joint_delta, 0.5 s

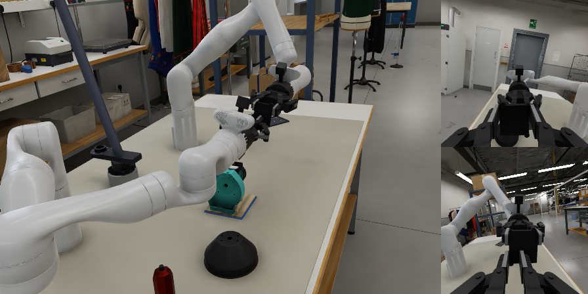R joints -43 93 -89 108 1 25 83, 490 -29 278, -1 100 1, 99 1 -17, 16. L joints -20 50 -31 107 -81 68 142, 508 19 303, 2 -100 0, -99 -2 17, 46. Camera 821 -890 605, -41 82 -39, 90 42 -6

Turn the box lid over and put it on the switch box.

R498500500500500493500485 L502501498502503503499491
